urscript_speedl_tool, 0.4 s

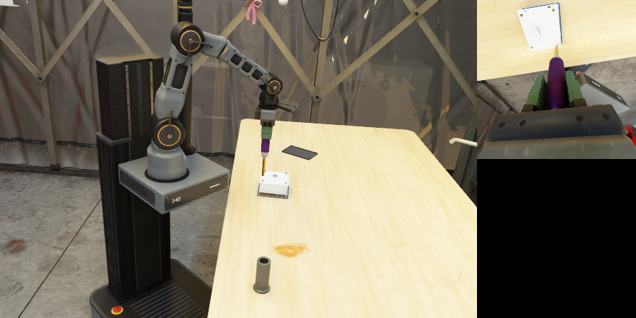R 135 597 1558, 0 100 1, -7 1 -100, 32. Base. Camera 1613, 2 41 91, 100 -5 0

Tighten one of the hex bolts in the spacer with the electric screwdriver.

speedl(in_tool([0.003, 0.004, 0.018, -0.02, -0.01, 0.00]), a=5)
rq_move(253)
set_base([0.000, 0.000, 0.000])
